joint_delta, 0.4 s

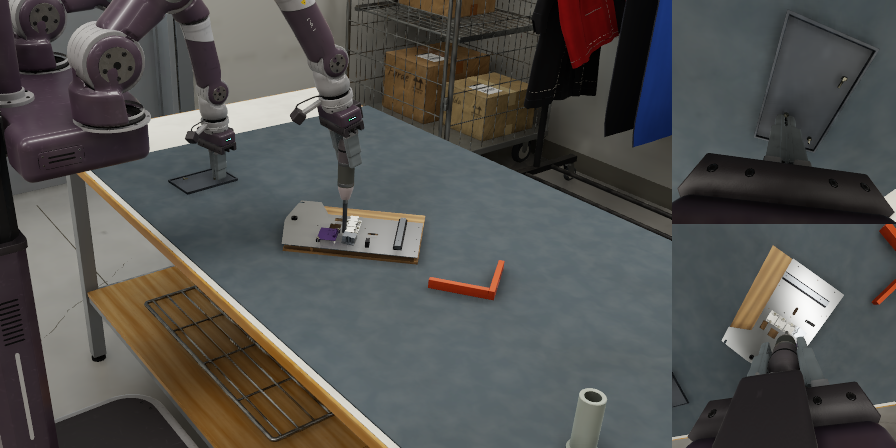R joints 3 43 22 84 -1 17 1, 553 -220 197, 25 -2 -97, -5 -100 1, 36. L joints 5 76 7 84 -2 10 8, 481 223 16, 4 1 -100, -19 98 0, 2. Torso joints 810. Base. Camera -430 -1482 845, 54 71 -45, 80 -59 2

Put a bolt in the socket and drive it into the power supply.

R500504503499497491503490 L500500500499500501501499 B500500500
